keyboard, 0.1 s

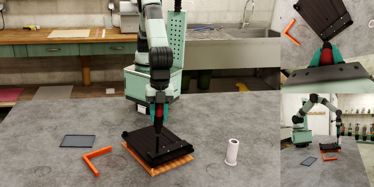R 67 479 872, 0 100 -1, 100 0 6, 34. Camera 712, 0 40 92, 100 0 0

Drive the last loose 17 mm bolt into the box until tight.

> x32
